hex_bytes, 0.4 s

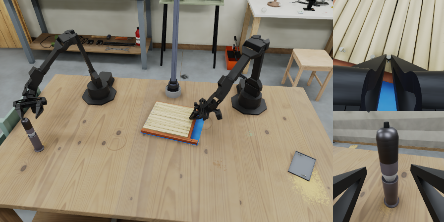R -666 840 895, 24 26 -94, -97 0 -25, 60. L 137 958 1022, -63 77 4, 10 3 99, 6. Camera 1005, 0 66 75, 100 0 0

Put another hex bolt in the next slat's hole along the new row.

80080080080080080017A7C68088028109D57C8F9A
